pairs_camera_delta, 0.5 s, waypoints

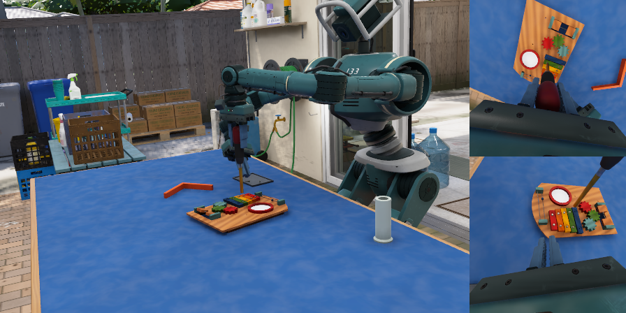R 36 58 1637, 27 83 -49, -76 -14 -64, 8. L 12 -41 1469, 7 97 23, -68 -13 72, 34. Base. Camera 520, -7 -97 -23

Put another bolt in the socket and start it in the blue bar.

R: position x=+12 y=-3 z=+33 rotation rx=+3.4 ry=-38.8 rz=+19.6 grip=+1 | L: position x=+0 y=-1 z=+0 grip=-34 | base forward=+0 left=+0 turn_left=+0.0
